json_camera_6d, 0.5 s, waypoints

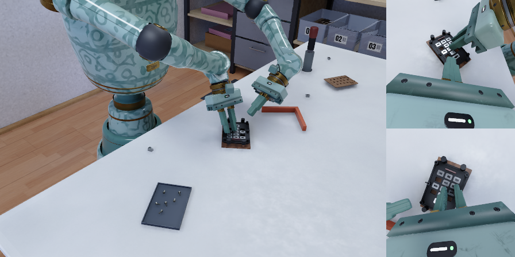R 121 -1 1183, 23 96 15, -87 28 -41, 18. L 195 -56 1205, -64 76 -9, -62 -43 66, 0. Base. Camera 1446, 0 -83 -55
{"right": {"position": [0.121, -0.001, 1.183], "rotation": [0.434, 0.039, -0.900, -0.870, 0.279, -0.407], "gripper": 0.018}, "left": {"position": [0.195, -0.056, 1.205], "rotation": [-0.460, -0.476, -0.749, -0.617, -0.435, 0.655], "gripper": 0.000}, "base": [0.000, 0.000, 0.000]}

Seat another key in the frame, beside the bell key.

{"right": {"position": [0.121, -0.014, 1.177], "rotation": [0.437, 0.034, -0.899, -0.869, 0.274, -0.412], "gripper": 0.014}, "left": {"position": [0.195, -0.057, 1.204], "rotation": [-0.461, -0.471, -0.752, -0.621, -0.435, 0.653], "gripper": 0.000}, "base": [0.000, 0.000, 0.000]}
